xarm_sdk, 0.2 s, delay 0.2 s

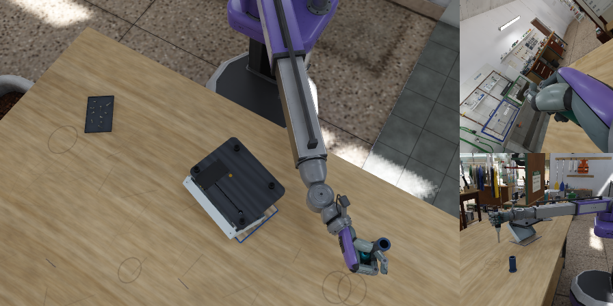R 722 714 304, -18 98 5, 98 18 -3, 0, tips 38 65 101, 19 31 73, 5 29 74, -8 25 71, -22 30 73. Base. Camera 1023 477 1300, -33 -22 -92, -53 85 -2
arm.set_servo_cartesian([722.1, 713.9, 303.8, -29.4, -86.5, -50.4])
arm.set_gripper_position(0)
arm.move_thumb(38.0, 65.2, 101.1)
arm.move_index(19.1, 31.4, 73.4)
arm.move_middle(5.5, 28.8, 73.9)
arm.move_ring(-8.4, 25.1, 71.2)
arm.move_little(-22.2, 29.9, 72.8)
base.move(0.0, 0.0, 0.0)

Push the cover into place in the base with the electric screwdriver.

arm.set_servo_cartesian([734.0, 673.5, 311.7, -37.0, -86.2, -44.6])
arm.move_thumb(34.3, 65.6, 101.6)
arm.move_index(19.4, 31.5, 69.4)
arm.move_middle(6.4, 29.8, 64.9)
arm.move_ring(-7.9, 27.1, 45.2)
arm.move_little(-17.8, 28.2, 48.0)
base.move(0.1, 0.0, 0.0)
